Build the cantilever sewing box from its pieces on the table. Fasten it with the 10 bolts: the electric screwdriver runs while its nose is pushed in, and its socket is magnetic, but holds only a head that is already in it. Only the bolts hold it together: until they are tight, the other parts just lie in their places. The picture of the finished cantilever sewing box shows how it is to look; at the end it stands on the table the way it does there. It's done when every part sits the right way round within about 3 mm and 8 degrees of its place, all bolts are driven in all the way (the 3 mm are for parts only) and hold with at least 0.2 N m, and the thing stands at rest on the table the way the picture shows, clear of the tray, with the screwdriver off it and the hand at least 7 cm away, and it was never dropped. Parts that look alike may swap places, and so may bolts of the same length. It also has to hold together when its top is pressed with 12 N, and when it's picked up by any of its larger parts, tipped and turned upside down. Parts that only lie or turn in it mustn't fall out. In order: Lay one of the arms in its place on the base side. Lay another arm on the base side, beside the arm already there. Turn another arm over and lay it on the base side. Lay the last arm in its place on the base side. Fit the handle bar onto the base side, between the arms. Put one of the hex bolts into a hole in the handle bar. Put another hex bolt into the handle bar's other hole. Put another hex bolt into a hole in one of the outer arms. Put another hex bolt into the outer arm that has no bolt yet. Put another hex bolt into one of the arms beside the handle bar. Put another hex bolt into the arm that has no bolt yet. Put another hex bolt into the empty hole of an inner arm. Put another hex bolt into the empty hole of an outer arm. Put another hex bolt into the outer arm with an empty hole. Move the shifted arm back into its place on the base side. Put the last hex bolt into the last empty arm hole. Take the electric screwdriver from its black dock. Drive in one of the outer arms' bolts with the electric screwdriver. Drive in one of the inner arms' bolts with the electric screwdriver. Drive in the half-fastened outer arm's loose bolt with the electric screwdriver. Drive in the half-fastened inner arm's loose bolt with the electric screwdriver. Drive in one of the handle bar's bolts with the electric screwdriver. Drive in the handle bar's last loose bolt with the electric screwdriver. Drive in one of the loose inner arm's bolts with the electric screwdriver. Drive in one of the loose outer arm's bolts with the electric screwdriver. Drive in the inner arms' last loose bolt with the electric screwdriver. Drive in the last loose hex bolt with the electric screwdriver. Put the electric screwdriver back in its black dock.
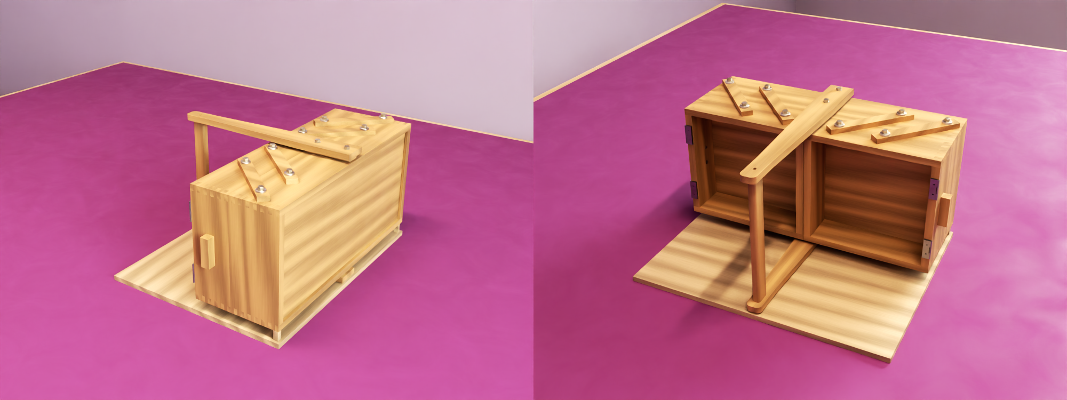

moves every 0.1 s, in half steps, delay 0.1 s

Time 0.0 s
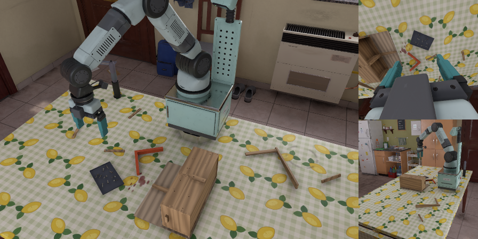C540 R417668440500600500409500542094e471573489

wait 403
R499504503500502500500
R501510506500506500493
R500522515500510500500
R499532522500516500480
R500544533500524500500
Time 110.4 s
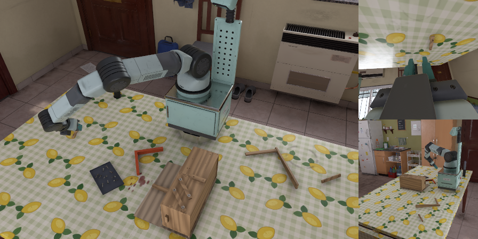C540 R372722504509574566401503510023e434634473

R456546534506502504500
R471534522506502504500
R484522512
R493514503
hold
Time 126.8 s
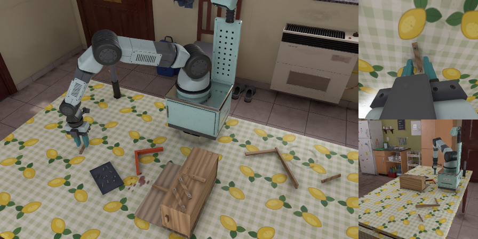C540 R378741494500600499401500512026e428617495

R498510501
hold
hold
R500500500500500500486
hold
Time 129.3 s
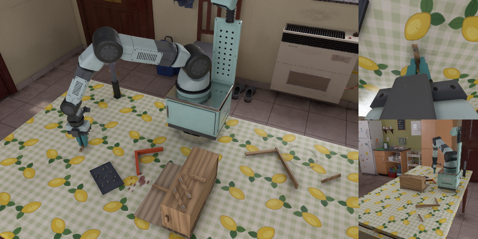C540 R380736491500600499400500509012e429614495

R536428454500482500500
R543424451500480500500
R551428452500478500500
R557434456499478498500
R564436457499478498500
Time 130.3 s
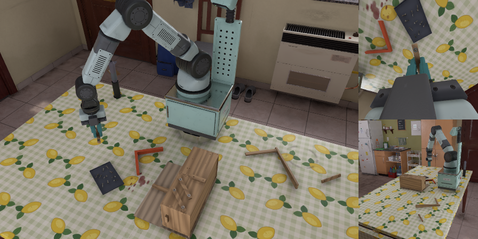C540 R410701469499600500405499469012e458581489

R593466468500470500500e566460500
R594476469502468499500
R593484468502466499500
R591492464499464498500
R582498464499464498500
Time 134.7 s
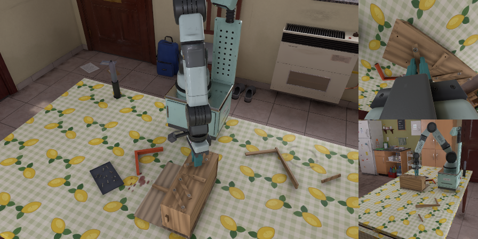C540 R509702430501600500531500405012e503574472

R500512500
R499516498499500498500
R499516498
R500512500
R500508500
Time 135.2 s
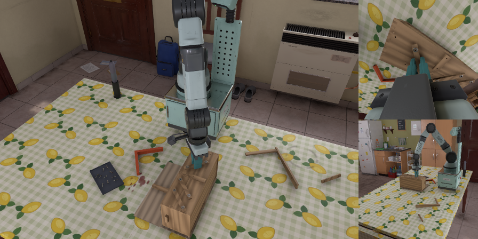C540 R509705429501600500531499405012e502575470

R500506500
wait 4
R500506500500500500515
R500506500500500500509
hold
hold
hold
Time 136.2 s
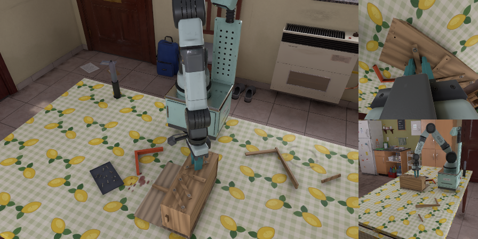C540 R509705429501600500531499405021e502576469

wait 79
R498504501
R498500501
R501494502
R510486502
R522480501
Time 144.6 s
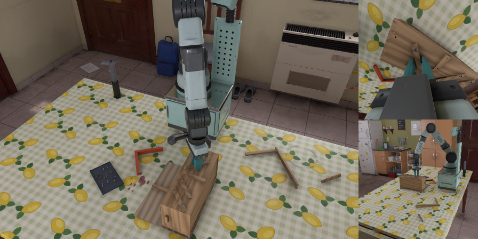C540 R509704429501600500531499405021e502575470

R540478501
R559478503500498500505
R578484506
R590484504
R597482505
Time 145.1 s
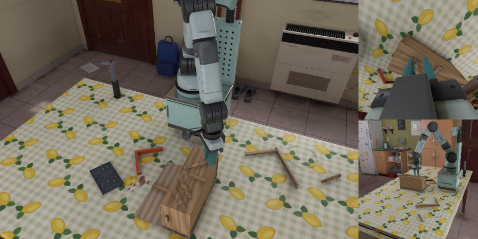C540 R523699430501600500532499405026e509572473

R597482505
R600482506
R600484506500498500505
R599486505
R600490506500500500508e554508503
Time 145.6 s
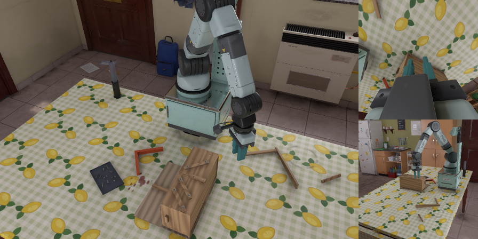C540 R549695432501600500532499405026e521572476

R601494508500500500500
R596496508
R600498506500498500500
R599500505
R604502505
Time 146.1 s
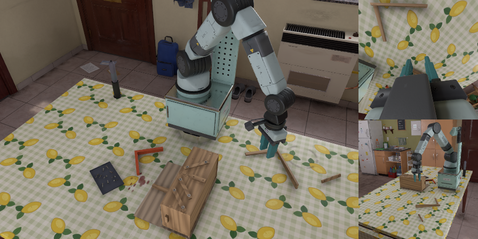C540 R575693434500600500533500406034e535575476

R602504506500500500505
R601504508
R602506510
R601510508499498498500
R595518504499498498497
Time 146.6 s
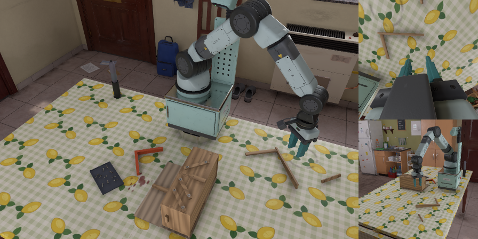C540 R602695436500600500533500406039e550584474

R591530506e563554497
R587544506
R582554506500498500500
R577562504
R575570505
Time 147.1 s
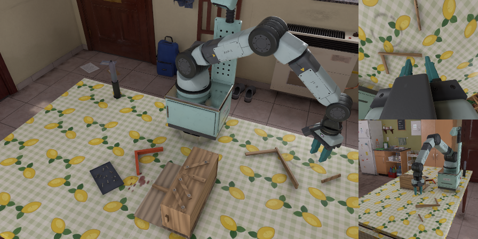C540 R625705437500600500534500406036e566599473

R571574505
R566576505
R560576505
R555578505
R548572504
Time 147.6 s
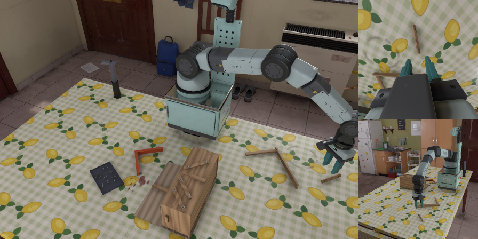C540 R643725439500600500535500406036e580623472

R536560501
R525544502
R513530500
R507516501
hold
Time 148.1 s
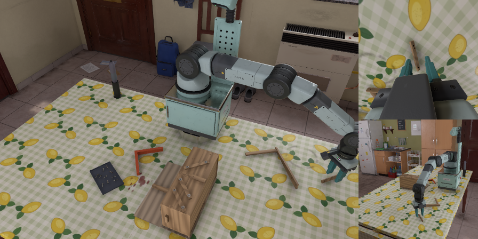C540 R650737439500600500535500406036e585643474

hold
hold
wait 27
R499502498
R495504498
R489510496
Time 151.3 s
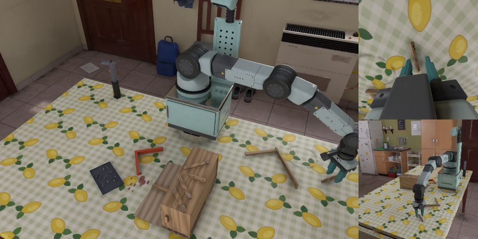C540 R650738439500600500535500406036e585644474

R489518496
R492522497
R496520497
R499512498
R501506497
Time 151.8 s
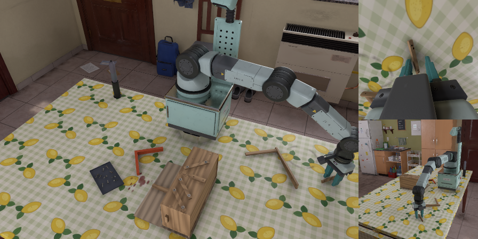C540 R648742439500600500535500406036e585645473

R503500496
R502498495
R503498492
R502498490
R502496490
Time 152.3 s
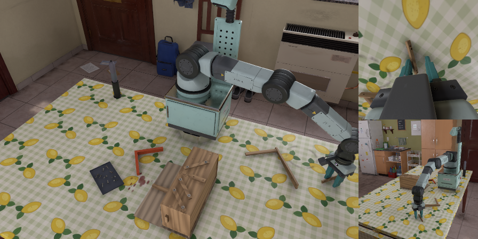C540 R649742437500600500535500406036e585648473

R503494492
R503496492
R503494492
R503494492
R503494492
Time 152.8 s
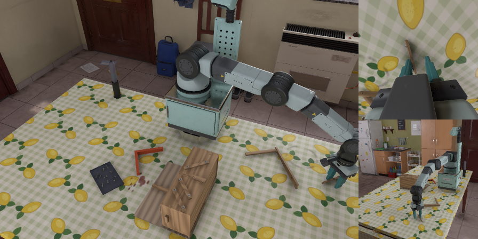C540 R650741435500600500535500406036e585650473

R502498495
R503498501
R504496509
R505494515
R506496517
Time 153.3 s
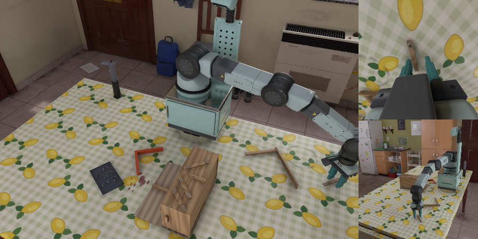C540 R651740435500600500535500406036e585651473

R504496518
R502496514
hold
hold
hold
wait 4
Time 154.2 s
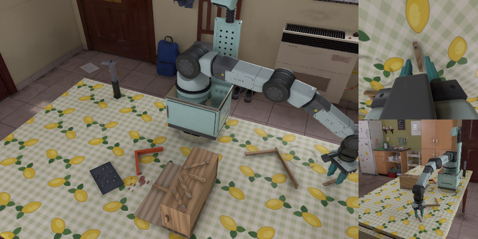C540 R651739438500600500535500406036e586647475

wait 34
R500502500500500500493
R500506500
R500512500500500500489
R500518500
R502520499
R502514499
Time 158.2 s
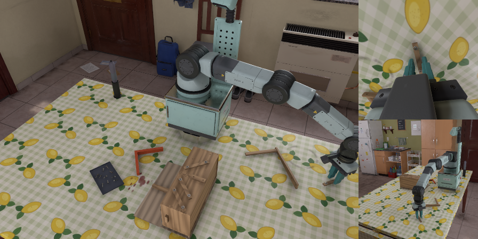C540 R651741438500600500535500406022e586650475

R500508500
hold
R500502500500500500486
hold
R500500500
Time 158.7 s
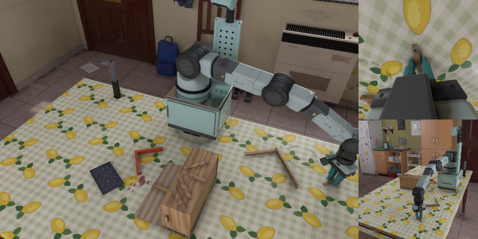C540 R651743438500600500535500406022e586653475

hold
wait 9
R500498500
R499494498
R497484499500502500500
R494472501500506500500
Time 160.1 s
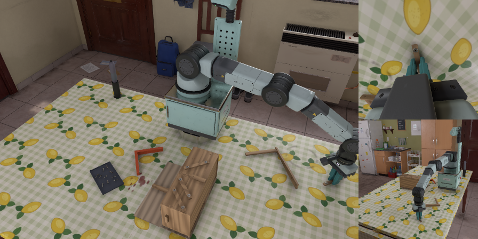C540 R651743438500600500535500406012e586652475

R486458502500510500500
R471442500503518501500
R462430500502526499500
R453424500500532500500
R448424502501534502500
